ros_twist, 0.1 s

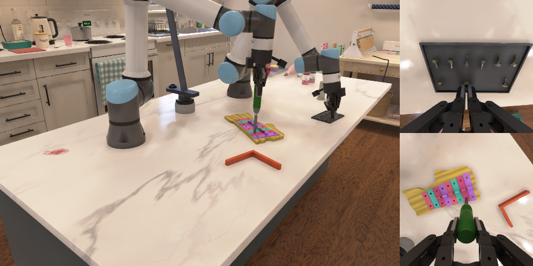R 435 -72 205, -1 -1 -100, 67 -74 0, 29. L 615 355 30, 24 -4 -97, 15 99 0, 3. Camera 979 -1115 516, -57 72 -39, 78 62 1

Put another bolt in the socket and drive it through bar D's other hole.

right_twist: {linear: {x: 0.000, y: 0.000, z: -0.020}, angular: {x: 0.00, y: 0.00, z: 0.00}}
right_gripper: {position: 0.000}
left_twist: {linear: {x: -0.001, y: 0.000, z: 0.070}, angular: {x: 0.00, y: 0.00, z: 0.00}}
left_gripper: {position: 0.000}
